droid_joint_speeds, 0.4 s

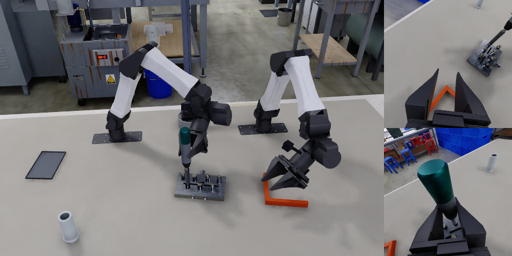R joints 62 23 97 52 154 -98, 395 -42 170, 82 -37 -43, -42 -91 -1, 31. L joints -8 20 107 36 42 111, 481 201 109, 29 -71 -64, -93 -37 -2, 40. Camera 1211 -80 847, -81 6 -58, 8 100 -1

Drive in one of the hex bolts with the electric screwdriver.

[0.00, 0.00, 0.00, 0.00, 0.00, 0.00, 0.72, 0.00, 0.00, 0.00, 0.00, 0.00, 0.00, 0.46]
